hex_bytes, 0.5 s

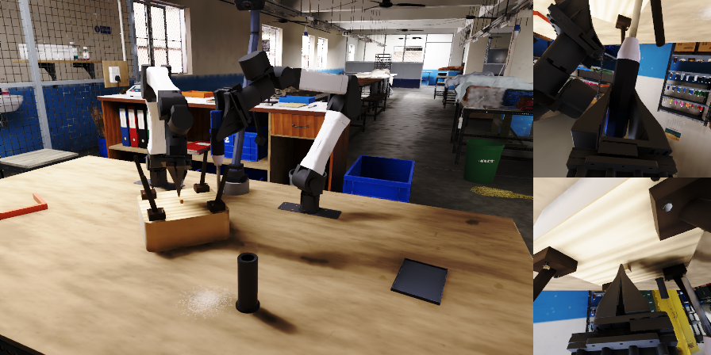R -242 359 980, 7 88 -47, 99 0 15, 0. L -123 187 935, -75 44 -49, 54 -2 -84, 33. Camera 1220, 0 30 95, 100 -2 0

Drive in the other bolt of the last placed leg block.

800800800800800800FFF8217FC7BD7F98187F2B02
